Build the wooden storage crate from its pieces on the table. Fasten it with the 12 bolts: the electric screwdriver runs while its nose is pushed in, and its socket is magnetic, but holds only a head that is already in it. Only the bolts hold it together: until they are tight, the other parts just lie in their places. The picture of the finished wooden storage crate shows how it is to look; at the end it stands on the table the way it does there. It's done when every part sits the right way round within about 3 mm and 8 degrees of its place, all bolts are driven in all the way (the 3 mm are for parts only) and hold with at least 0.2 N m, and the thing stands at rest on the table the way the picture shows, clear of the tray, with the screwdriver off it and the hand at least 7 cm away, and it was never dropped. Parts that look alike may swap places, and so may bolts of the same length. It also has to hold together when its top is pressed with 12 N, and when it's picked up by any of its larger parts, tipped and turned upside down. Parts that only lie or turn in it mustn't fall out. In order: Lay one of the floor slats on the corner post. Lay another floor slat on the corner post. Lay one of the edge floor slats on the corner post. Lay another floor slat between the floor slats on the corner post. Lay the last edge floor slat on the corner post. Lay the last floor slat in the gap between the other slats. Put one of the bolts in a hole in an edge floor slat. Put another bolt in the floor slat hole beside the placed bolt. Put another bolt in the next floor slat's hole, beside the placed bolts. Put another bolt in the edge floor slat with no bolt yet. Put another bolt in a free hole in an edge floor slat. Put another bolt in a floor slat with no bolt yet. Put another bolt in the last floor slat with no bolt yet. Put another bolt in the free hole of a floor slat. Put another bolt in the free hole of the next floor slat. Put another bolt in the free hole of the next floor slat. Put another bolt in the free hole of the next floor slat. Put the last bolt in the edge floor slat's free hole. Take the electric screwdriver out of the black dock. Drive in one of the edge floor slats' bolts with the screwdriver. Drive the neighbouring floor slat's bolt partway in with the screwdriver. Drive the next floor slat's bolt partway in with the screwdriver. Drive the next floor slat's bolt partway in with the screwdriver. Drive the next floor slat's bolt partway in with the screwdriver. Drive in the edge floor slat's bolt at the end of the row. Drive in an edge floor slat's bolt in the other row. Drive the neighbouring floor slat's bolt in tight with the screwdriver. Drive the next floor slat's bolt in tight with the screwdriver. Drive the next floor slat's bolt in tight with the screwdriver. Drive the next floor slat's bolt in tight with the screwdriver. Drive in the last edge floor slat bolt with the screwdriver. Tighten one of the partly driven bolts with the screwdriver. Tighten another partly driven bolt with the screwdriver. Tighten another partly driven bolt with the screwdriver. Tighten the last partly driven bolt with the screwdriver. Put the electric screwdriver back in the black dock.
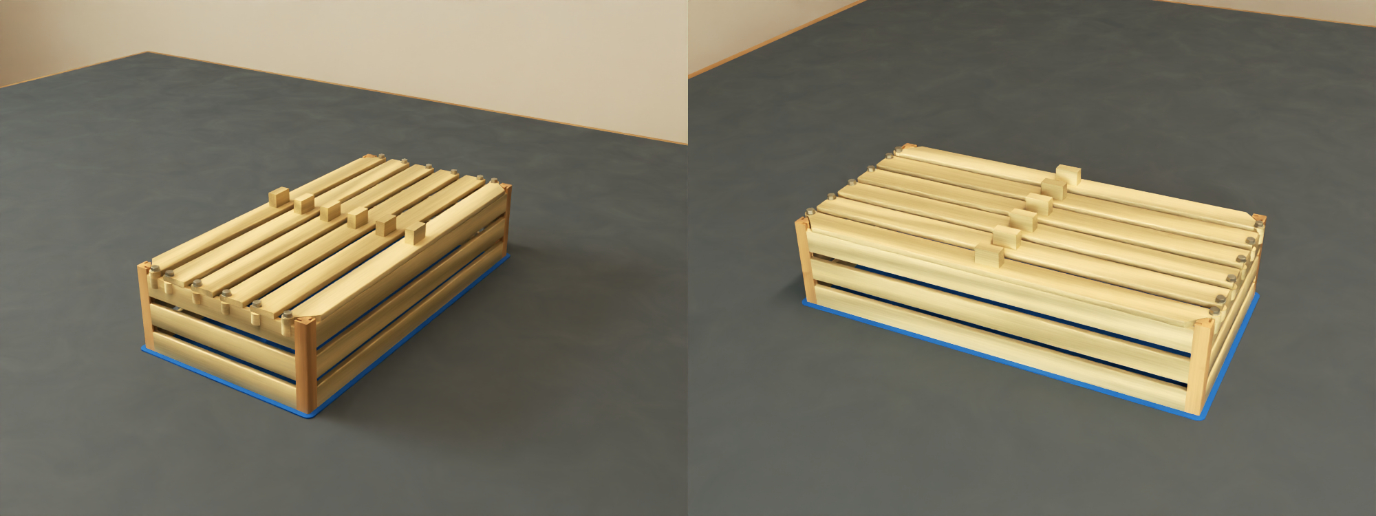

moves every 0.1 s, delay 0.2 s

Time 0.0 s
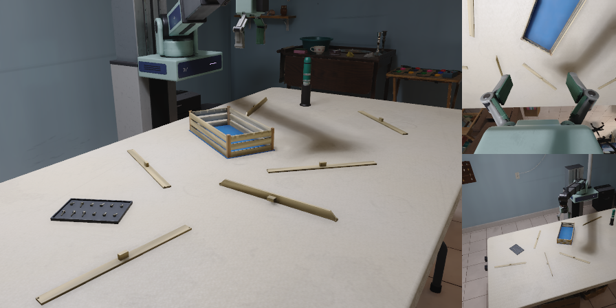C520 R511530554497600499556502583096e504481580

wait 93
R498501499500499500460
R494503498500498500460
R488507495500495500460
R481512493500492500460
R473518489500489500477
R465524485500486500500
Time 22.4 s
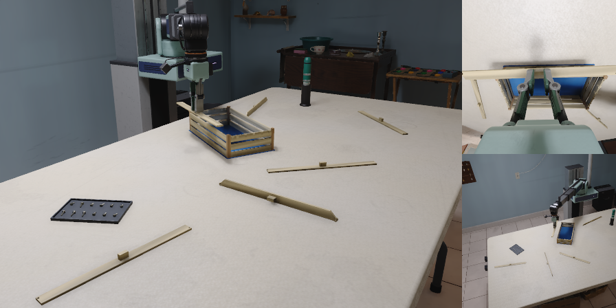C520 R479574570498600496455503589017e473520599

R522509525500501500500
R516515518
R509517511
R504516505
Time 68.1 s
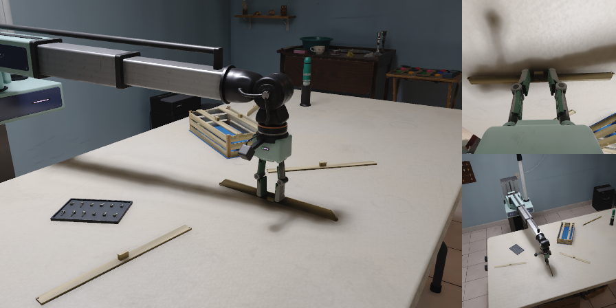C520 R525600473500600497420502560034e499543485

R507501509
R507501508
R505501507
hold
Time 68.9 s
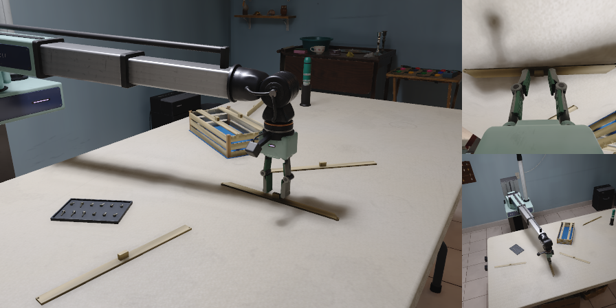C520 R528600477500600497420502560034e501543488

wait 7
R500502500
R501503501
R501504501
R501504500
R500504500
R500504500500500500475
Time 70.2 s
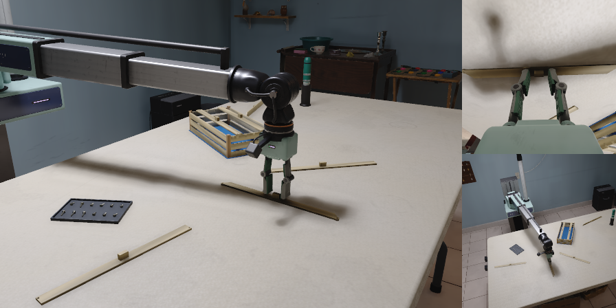C520 R528601477500600497420502560034e502544488

hold
hold
hold
hold
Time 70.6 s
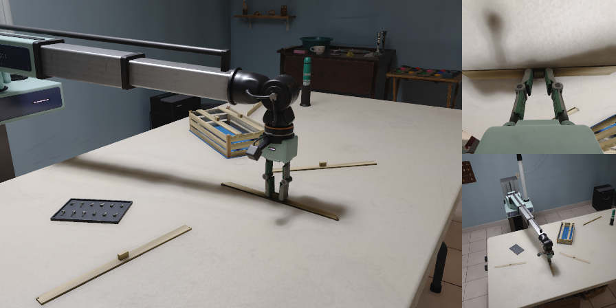C520 R528602477500600497420502560017e502545488

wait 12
R500499500
R500494500
R500487500
R500477501
R499469504500501500500
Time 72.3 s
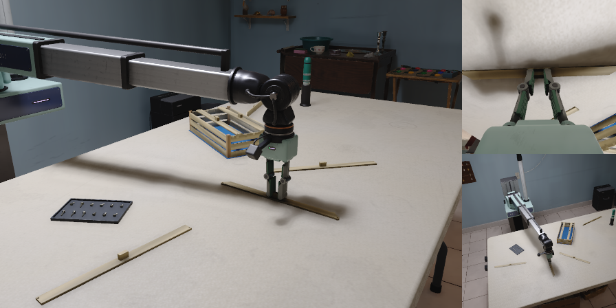C520 R528600477500600497420502560017e502543488

R498461515500503500500
R497459527500505500500
R496463541500506500500
R494468551500507500500
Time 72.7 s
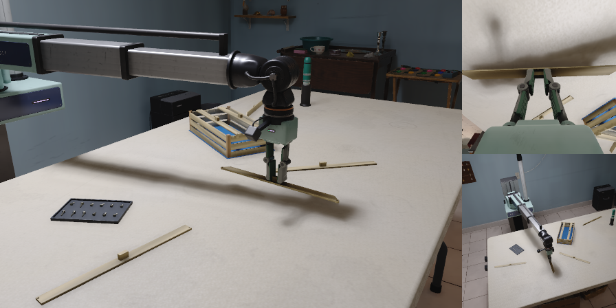C520 R528589481500600497422502562017e501533492

R493474558500507500500
R493478561501507500500
R492482563501506500500
R492486563501506500500
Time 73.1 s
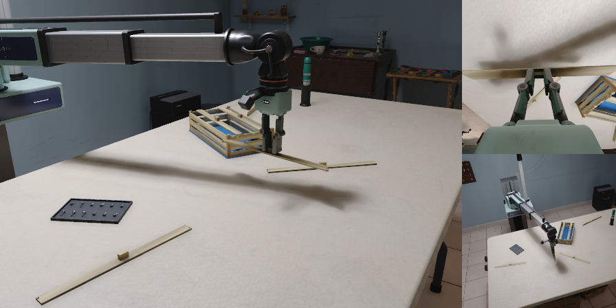C520 R526578500500600497427502568017e498524509

R491487565500507500500
R491489565500507500500
R491491564500507500500
R491492564501507500500
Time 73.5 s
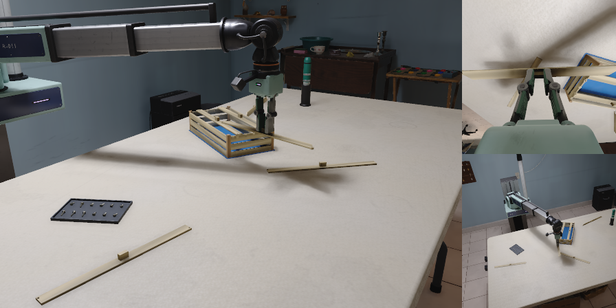C520 R523574521500600497433502574017e495520529

R492491565501507500500
R492490565501507500500
R493490565500506500500
R493491564500506500500
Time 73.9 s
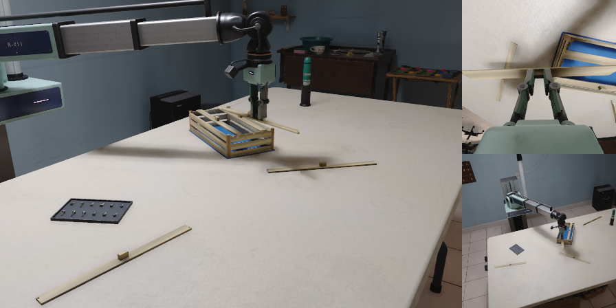C520 R520571543500600497439502579017e492517548

R492492565500507500500
R491494565501507500500
R491497564501507500500
R492501561501506500500
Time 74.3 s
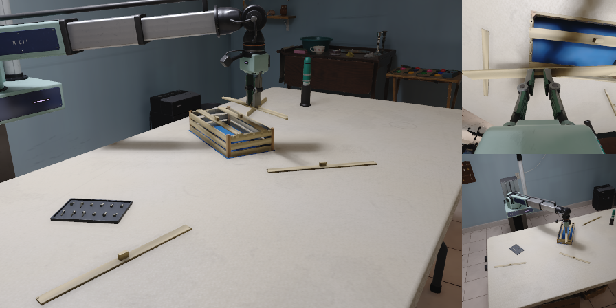C520 R517568565500600497446502584017e489515568

R493507556500506500500
R495513549500505500500
R496519539500505500500
R497523529501504500500
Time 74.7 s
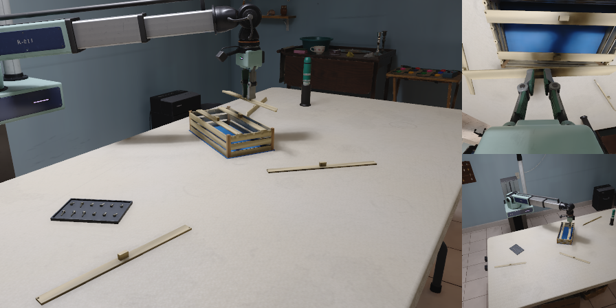C520 R515570585500600497452502588017e487516585

R498525518501503500500
R499524509500502500500
R500520503
R500514501500501500500
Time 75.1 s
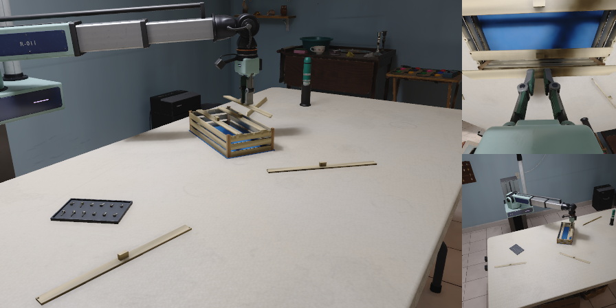C520 R514578593500600498455502589017e486523592

hold
hold
R500501500
hold
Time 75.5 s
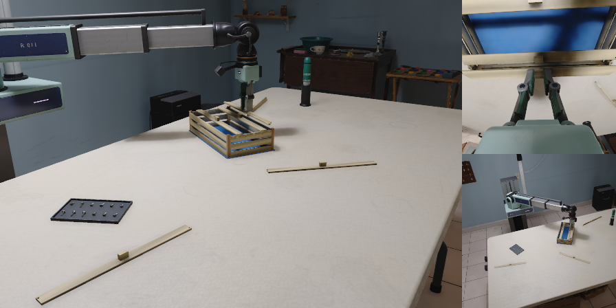C520 R514581593500600498456502590017e486526592

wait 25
R499501500
R499504499
R499506499
R499506499
R500505500
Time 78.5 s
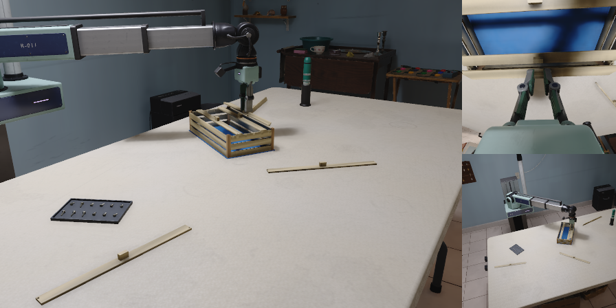C520 R514582593500600498456502590017e486527592

R500505501
R501504501
R501503501
R502502501
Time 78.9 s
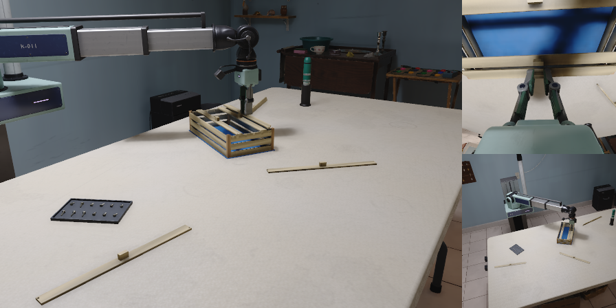C520 R514584593499600498456502590017e486529592

hold
hold
R501502500
hold
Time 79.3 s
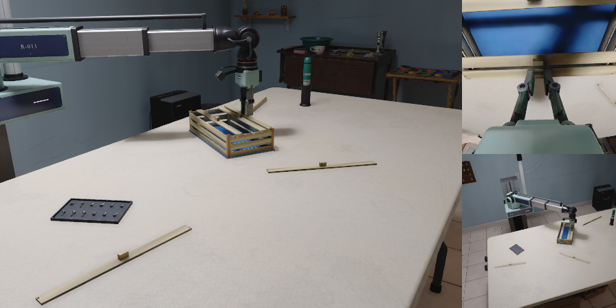C520 R514585593499600498456502590017e486530592

hold
R500501501
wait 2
R500500500
hold
